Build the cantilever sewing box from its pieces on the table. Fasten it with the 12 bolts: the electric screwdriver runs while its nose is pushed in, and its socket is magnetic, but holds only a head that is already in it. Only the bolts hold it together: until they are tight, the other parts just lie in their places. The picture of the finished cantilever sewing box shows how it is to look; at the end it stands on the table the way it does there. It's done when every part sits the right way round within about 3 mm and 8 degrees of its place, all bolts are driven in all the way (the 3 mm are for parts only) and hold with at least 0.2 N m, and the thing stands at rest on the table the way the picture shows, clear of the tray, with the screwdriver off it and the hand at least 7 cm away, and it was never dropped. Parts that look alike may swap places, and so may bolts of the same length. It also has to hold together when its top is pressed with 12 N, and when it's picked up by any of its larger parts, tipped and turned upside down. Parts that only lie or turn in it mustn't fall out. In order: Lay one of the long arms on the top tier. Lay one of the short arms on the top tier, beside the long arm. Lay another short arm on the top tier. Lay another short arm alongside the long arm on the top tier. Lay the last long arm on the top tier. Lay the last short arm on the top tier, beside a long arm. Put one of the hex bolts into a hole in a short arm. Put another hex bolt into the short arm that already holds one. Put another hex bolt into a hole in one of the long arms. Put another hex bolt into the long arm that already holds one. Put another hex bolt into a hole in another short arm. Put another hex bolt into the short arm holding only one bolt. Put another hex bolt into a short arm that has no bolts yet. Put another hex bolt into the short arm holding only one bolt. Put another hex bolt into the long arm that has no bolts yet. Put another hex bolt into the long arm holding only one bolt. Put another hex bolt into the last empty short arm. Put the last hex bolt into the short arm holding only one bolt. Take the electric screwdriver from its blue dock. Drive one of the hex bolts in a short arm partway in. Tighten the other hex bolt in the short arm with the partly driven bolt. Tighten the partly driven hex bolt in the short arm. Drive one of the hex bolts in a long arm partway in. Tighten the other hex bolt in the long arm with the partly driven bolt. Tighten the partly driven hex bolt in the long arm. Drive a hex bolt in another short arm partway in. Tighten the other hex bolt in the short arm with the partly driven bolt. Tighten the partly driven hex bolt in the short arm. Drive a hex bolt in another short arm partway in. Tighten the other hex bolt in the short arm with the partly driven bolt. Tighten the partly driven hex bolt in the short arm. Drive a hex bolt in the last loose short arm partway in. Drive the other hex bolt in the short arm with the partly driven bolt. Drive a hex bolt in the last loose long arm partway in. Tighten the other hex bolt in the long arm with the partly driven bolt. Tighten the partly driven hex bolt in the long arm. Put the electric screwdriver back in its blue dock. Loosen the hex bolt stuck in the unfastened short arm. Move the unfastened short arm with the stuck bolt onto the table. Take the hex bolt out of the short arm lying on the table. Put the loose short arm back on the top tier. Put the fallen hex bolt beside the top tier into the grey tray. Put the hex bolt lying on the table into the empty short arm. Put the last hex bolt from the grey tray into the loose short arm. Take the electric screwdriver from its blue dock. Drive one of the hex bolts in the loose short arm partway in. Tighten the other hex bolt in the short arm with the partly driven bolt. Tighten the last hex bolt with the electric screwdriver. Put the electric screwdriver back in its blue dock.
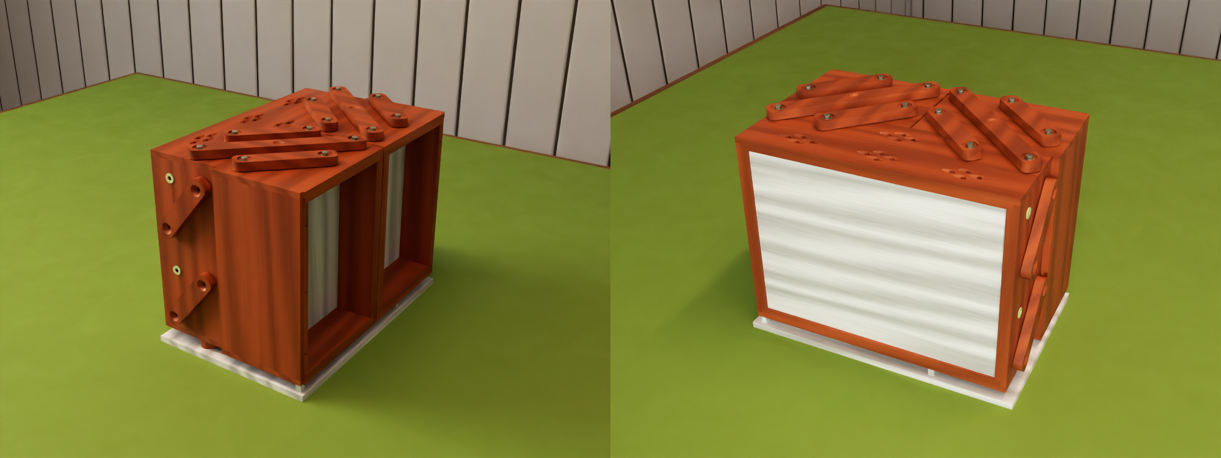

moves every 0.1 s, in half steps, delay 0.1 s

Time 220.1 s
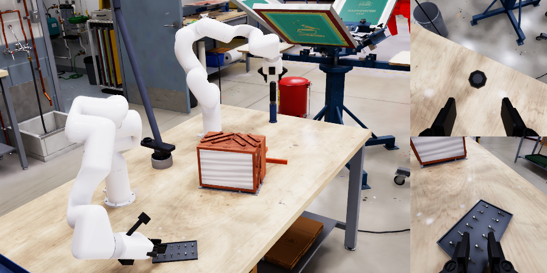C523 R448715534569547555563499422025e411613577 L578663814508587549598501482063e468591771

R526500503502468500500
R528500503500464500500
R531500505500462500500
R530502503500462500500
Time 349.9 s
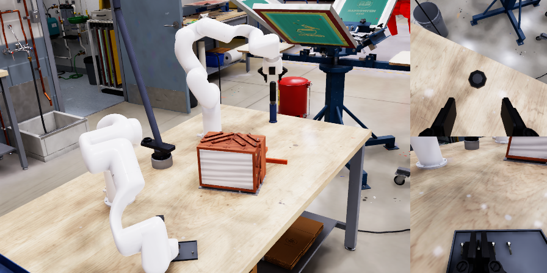C523 R450722546497546589600500503006e416632566 L578663814508587549598501482063e468591771

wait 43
R500494500
R500486502
R502476504
R507468511498498500500
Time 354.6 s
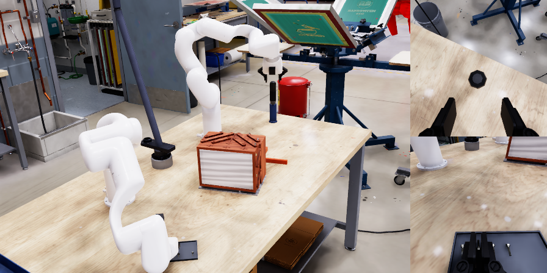C523 R450720546497546589600500503006e416631566 L578663814508587549598501482063e468591771

R521456534492496499500
R536444557486492499500
R545440576484490500500
R546442580482492500500
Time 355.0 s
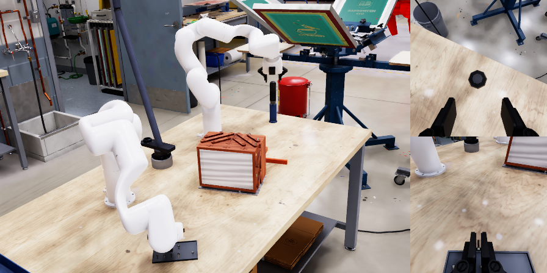C523 R455711554494552585600500507006e416620573 L578663814508587549598501482063e468591771

R546444580482492498500
R548442582482492498500
R548444584482490498500
R546444580482492498500
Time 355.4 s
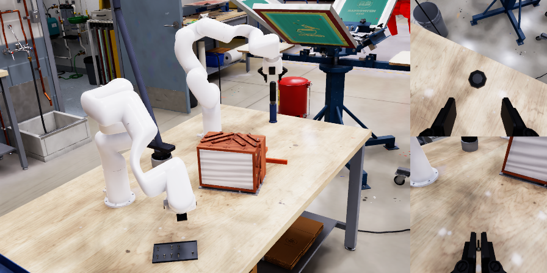C523 R465699571490562578599500513006e416604589 L578662814508587549598501482063e468591771

R548444580482490498500
R546450580484490498500
R550448584484490496500
R550448582482492496500
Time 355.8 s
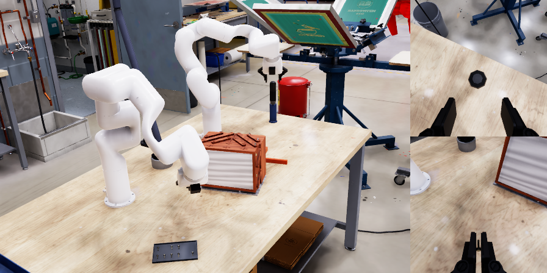C523 R475688588486572568598500520006e414594605 L578663814508587549598501482063e468591771

R552448581482492496500
R550450582484490496500
R548452584484490496500
R550450586481490494500
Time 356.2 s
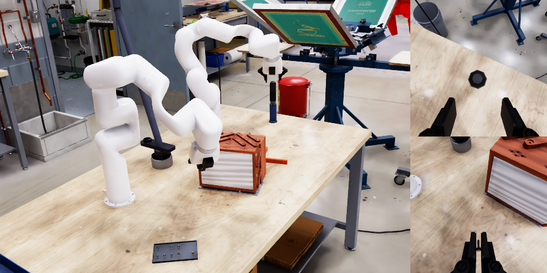C523 R485678605484580558597500526006e410589618 L578663814508587549598501482063e468591771

R550452586481490494500
R552452585483490494500
R550456584483492494500
R552458585483492494500
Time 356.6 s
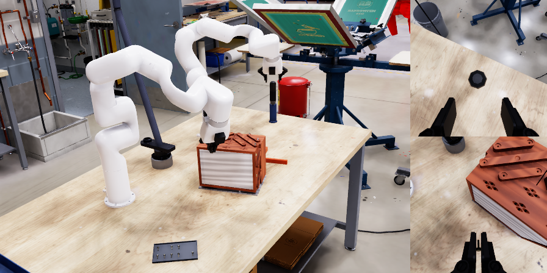C523 R495669622484587546594500533006e408588627 L578663814508587549598501482063e468591771

R555460589481490492500
R553468587481490494500
R555470593481490492500
R555478593481490492500
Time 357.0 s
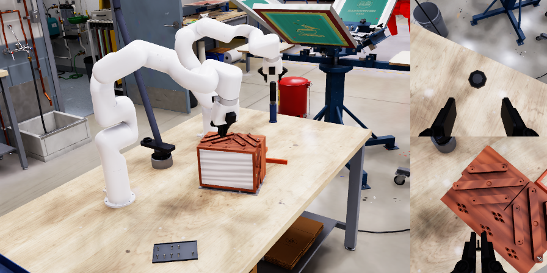C523 R506661640486593533592501539006e409588629 L578663814508587549598501482063e468591771

R553494589481490492500
R555506591481490492500
R553518589483490490500
R548526578485490489500
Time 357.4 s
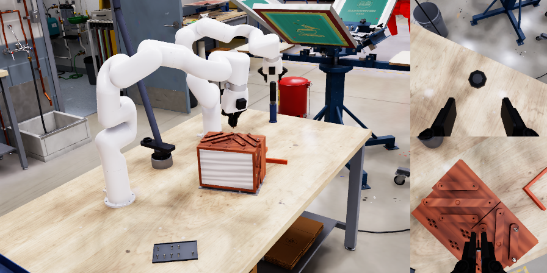C523 R517660659489598519589501545006e418590628 L578662814508587549598501482063e468591771

R531530549489494493500
R514528523
R504518504
hold
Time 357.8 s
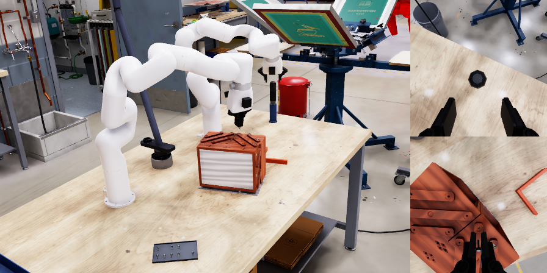C523 R523665668492599512587501549006e426593627 L578662814508587549598501482063e468591771

hold
hold
R500502498
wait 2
R500500500
hold
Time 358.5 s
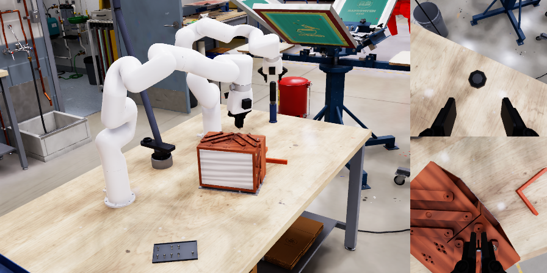C523 R523666668492599513587501549006e426593627 L578663814508587549598501482063e468591771

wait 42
R498504502
R496510504
R496512504
R498510504
R498510504
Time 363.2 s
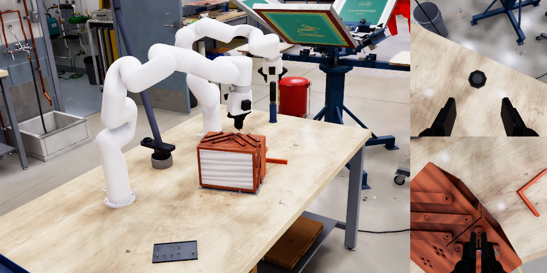C523 R522668669492599513587501549006e426593627 L578663814508587549598501482063e468591771

R496512504
R496512504
R498510504
R498510504
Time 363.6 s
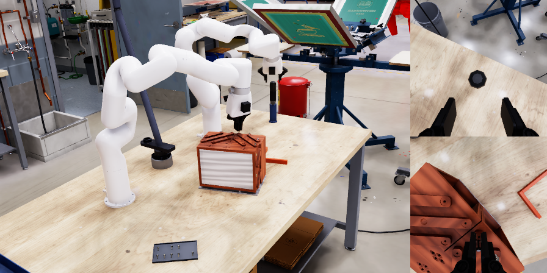C523 R522670669492599513587501549006e426593628 L578663814508587549598501482063e468591771

R500508500
R500508498
R502506498
R500506500494500497500
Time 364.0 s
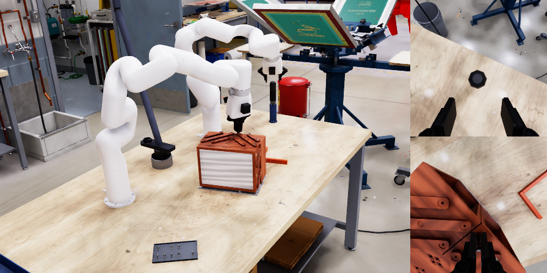C523 R522672670492599513587501549006e426593627 L578663814508587549598501482063e468591771

R498504500485500489500
R496502502476500484500
R496502504474500482500
R496502504474500480500
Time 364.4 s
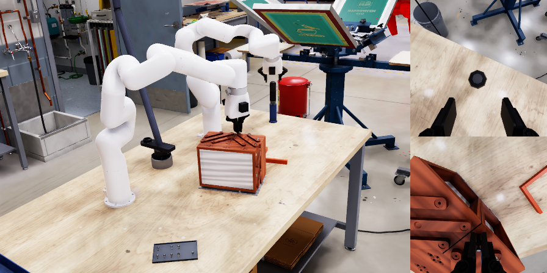C523 R521672670499600502587500549006e424592629 L578663814508587549598501482063e468591771

R496502504474500480500
R498502502478500484500
R498504502
hold
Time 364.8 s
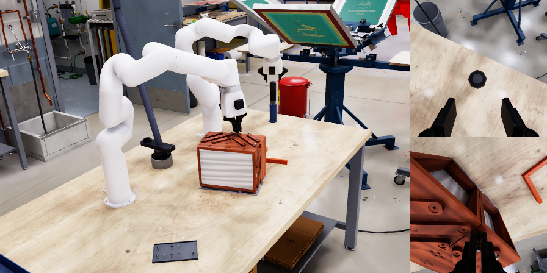C523 R521673671511598486587497549006e420591633 L578663814508587549598501482063e468591771

R500502502
hold
R498502502
hold
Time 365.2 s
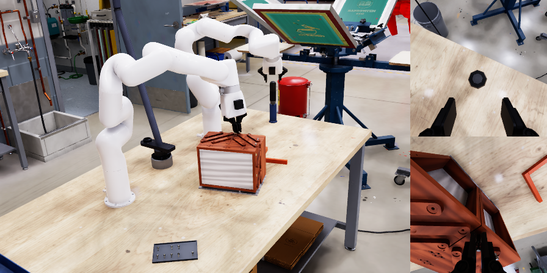C523 R521673671511598485587497549006e420591633 L578663814508587549598501482063e468591771

hold
hold
hold
hold
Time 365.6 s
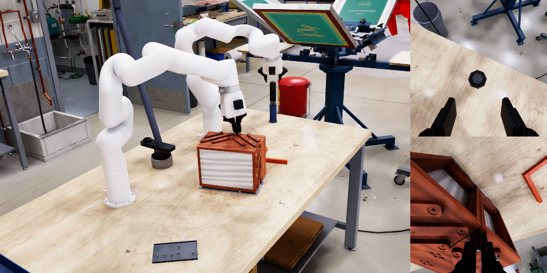C523 R520673671511598485587497549006e420591633 L578663814508587549598501482063e468591771

hold
hold
hold
hold
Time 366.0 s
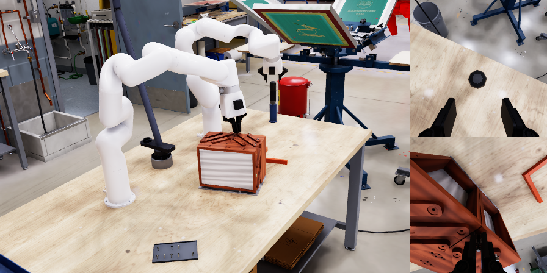C523 R520673671511598485587497549006e420591633 L578663814508587549598501482063e468591771

hold
hold
hold
hold
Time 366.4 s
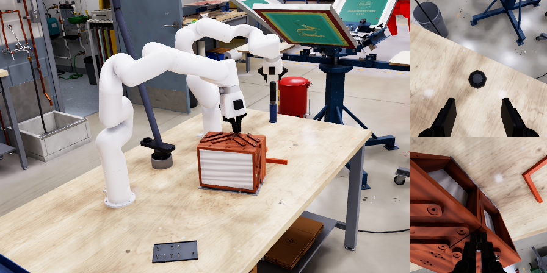C523 R520673671511598485587497549006e420591633 L578663814508587549598501482063e468591771

hold
hold
hold
hold
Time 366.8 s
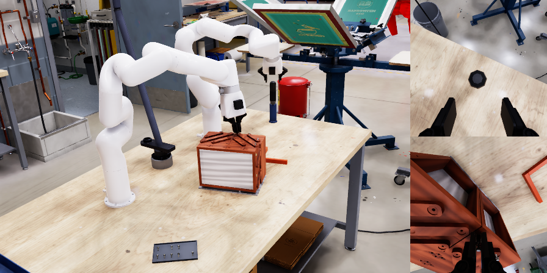C523 R520673671511598485587497549006e420591633 L578663814508587549598501482063e468591771

hold
hold
hold
hold
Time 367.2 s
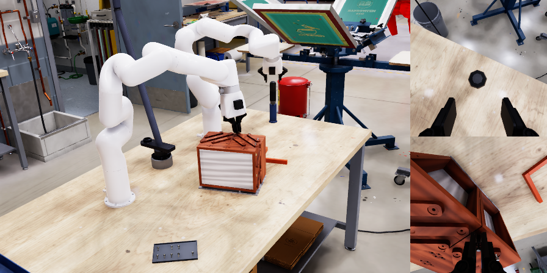C523 R520673671511598485587497549006e420591633 L578663814508587549598501482063e468591771

hold
hold
hold
hold
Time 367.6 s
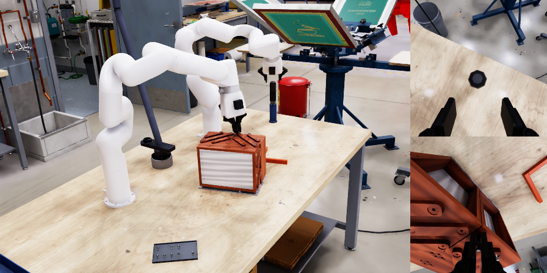C523 R520673671511598485587497549006e420591633 L578663814508587549598501482063e468591771

hold
hold
hold
hold
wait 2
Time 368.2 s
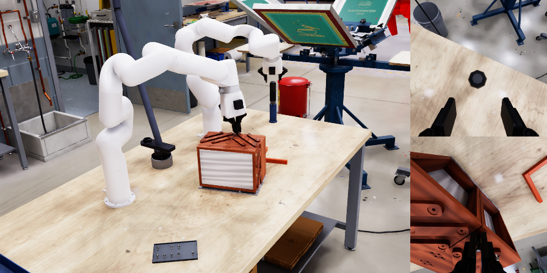C523 R520673671511598485587497549006e420591633 L578663814508587549598501482063e468591771

hold
hold
hold
hold
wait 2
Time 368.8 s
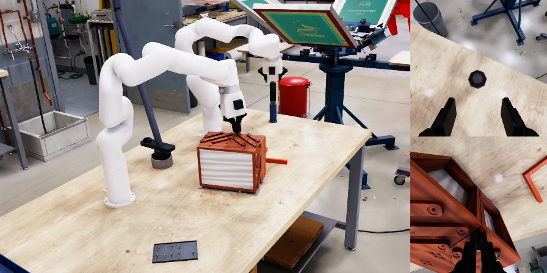C523 R520673671511598485587497549006e420591633 L578663814508587549598501482063e468591771

hold
hold
hold
hold
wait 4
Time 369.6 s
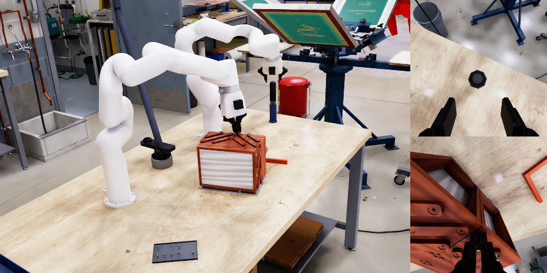C523 R520673671511598485587497549006e420591633 L578663814508587549598501482063e468591771

hold
hold
hold
hold
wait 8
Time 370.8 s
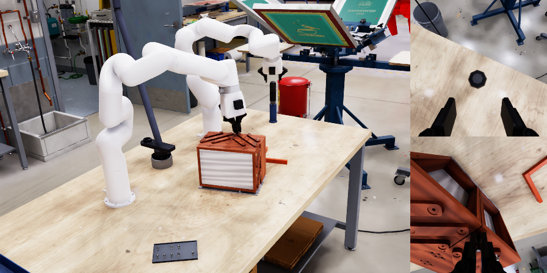C523 R520673671511598485587497549006e420591633 L578663814508587549598501482063e468591771

R500500502
R500500502500500500507
hold
R500498502500500500514
R500498502500500500508
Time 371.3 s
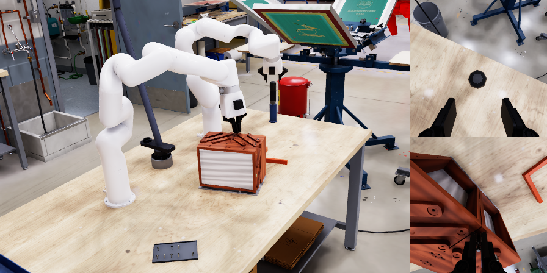C523 R520673671511598485587497549006e420591633 L578663814508587549598501482063e468591771

R498500500
hold
hold
hold
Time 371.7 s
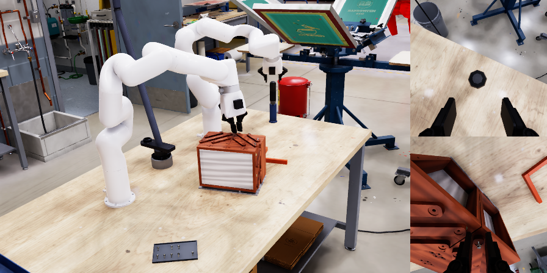C523 R520673671511598485587497549015e420591633 L578663814508587549598501482063e468591771

hold
R502494500
R500486500
R502476500500502500500
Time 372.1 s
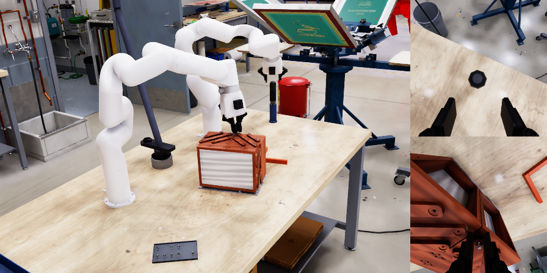C523 R520673671511598485587497549014e420591633 L578663814508587549598501482063e468591771

R502470500500506500500
R509470493500516500500
R515474489500528500512
R520480482500538502500
